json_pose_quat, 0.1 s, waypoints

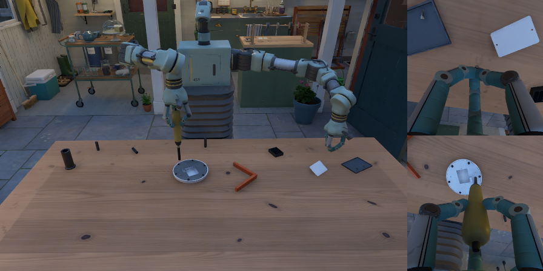R 579 -116 1037, -2 0 -100, -26 -97 1, 24, tips 0 -19 145, 18 10 145, -17 9 145. L 477 564 839, 0 1 -100, 68 -74 -1, 0, tips 0 5 143, 5 0 143, -5 -4 143. Base. Camera 1535 -7 1545, -86 -1 -51, 0 100 -1
{"right": {"position": [0.579, -0.116, 1.037], "rotation": [0.001, 0.991, -0.130, -0.010], "gripper": 0.024, "thumb": [0.000, -0.019, 0.145], "index": [0.018, 0.010, 0.145], "middle": [-0.017, 0.009, 0.145]}, "left": {"position": [0.477, 0.564, 0.839], "rotation": [0.004, -0.931, -0.364, 0.001], "gripper": 0.000, "thumb": [0.000, 0.005, 0.143], "index": [0.005, 0.000, 0.143], "middle": [-0.005, -0.004, 0.143]}, "base": [0.000, 0.000, 0.000]}

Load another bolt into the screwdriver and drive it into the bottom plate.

{"right": {"position": [0.579, -0.109, 1.039], "rotation": [0.002, 0.991, -0.130, -0.002], "gripper": 0.010, "thumb": [0.002, 0.009, 0.129], "index": [-0.015, -0.013, 0.117], "middle": [0.011, -0.008, 0.125]}, "left": {"position": [0.478, 0.569, 0.836], "rotation": [0.000, -0.929, -0.370, -0.001], "gripper": 0.031, "thumb": [0.000, -0.016, 0.127], "index": [-0.024, 0.014, 0.116], "middle": [0.025, 0.014, 0.116]}, "base": [0.000, -0.008, 0.000]}
